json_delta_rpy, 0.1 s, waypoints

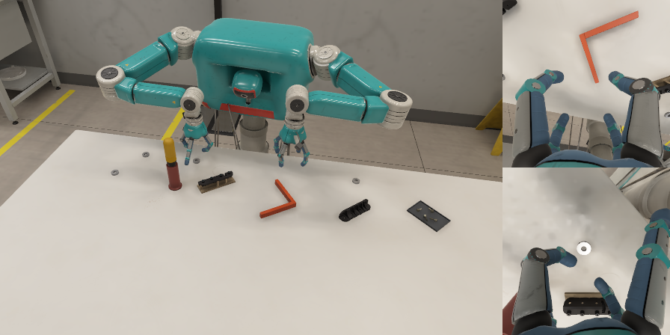R 308 -136 820, 0 0 -100, 0 100 0, 38, tips 0 -26 111, 97 0 108, 0 26 111, -96 0 109. L 354 220 907, 0 0 -100, 92 -40 0, 86, tips 0 50 123, 50 0 123, 0 -49 123, -50 0 123. Base. Camera 1302 339 1649, -74 -20 -64, -27 96 2

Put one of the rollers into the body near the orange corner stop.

{"right": {"position": {"x": 0.0, "y": 0.1, "z": -12.0}, "rotation": {"roll": 0.0, "pitch": -0.2, "yaw": 0.0}, "grip": 0.31, "thumb": {"thumb_x": 0.0, "thumb_y": -0.1, "thumb_z": 0.0}, "index": {"index_x": 0.0, "index_y": 0.0, "index_z": 0.2}, "middle": {"middle_x": 0.0, "middle_y": 0.1, "middle_z": -0.1}, "ring": {"ring_x": 0.6, "ring_y": 0.0, "ring_z": 0.3}}, "left": {"position": {"x": -6.5, "y": 19.3, "z": 4.2}, "rotation": {"roll": 0.1, "pitch": 0.0, "yaw": 1.6}, "thumb": {"thumb_x": 0.0, "thumb_y": 0.2, "thumb_z": 0.0}, "index": {"index_x": -0.2, "index_y": 0.0, "index_z": 0.0}, "middle": {"middle_x": 0.0, "middle_y": -0.3, "middle_z": 0.0}, "ring": {"ring_x": -0.6, "ring_y": 0.0, "ring_z": -0.1}}, "base": {"forward": 0.3, "left": 0.0, "turn_left": 0.0}}
